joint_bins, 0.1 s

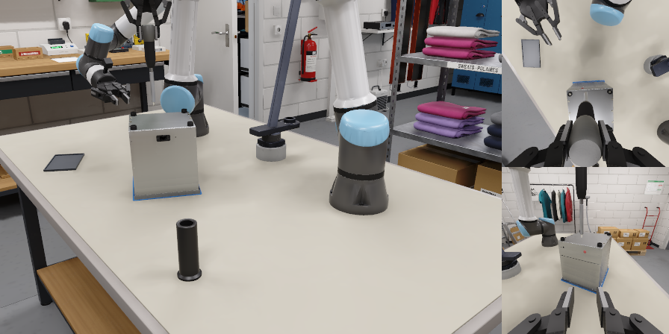R joints -43 -6 132 59 45 17, 381 -303 958, 1 96 -28, 100 0 1, 30. L joints 45 12 66 79 90 107, 370 -84 1179, 1 0 -100, -88 47 -1, 34. Camera 964 1124 1275, -58 -74 -35, -79 62 0

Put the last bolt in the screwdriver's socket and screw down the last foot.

128 128 128 128 128 128 90 122 118 140 130 128 122 72
